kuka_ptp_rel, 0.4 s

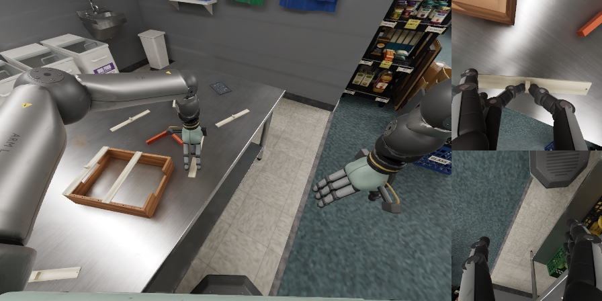R joints 138 68 -130 137 -82 15 64, 369 -327 193, 0 0 -100, 0 100 0, 126, tips 0 -75 145, 23 74 147, 0 74 147, -23 74 147. L joints 97 18 -113 72 -72 12 -38, 622 133 80, 1 0 -100, 100 -5 1, 2, tips 0 12 144, 23 -86 142, 0 -8 146, -23 -78 145. Torso joints 679. Base. Camera 134 -1 643, 66 1 -75, 2 -100 0

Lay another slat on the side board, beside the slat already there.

R: PTP_REL {A1 0.06, A2 0.03, A3 0.00, A4 -0.11, A5 -0.06, A6 0.08, A7 -0.14}
L: PTP_REL {A1 5.44, A2 11.28, A3 -2.14, A4 9.60, A5 -0.94, A6 0.66, A7 32.45}
L: GRIP(0.0)
